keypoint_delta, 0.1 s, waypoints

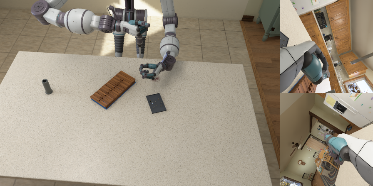R 70 867 1205, 92 -5 39, 39 5 -92, 0, tips 71 123 96, 33 57 70, 7 45 70. L 4 1194 1164, -97 -24 -7, -5 -7 100, 0, tips 25 -49 133, 28 -64 135, 9 -54 86. Base. Camera 1376, 1 77 63, 100 -1 0

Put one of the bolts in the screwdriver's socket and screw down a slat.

R500499500499502501499502501t500500500i500502499m501503498 L500500500t500499499i501503498m500500500
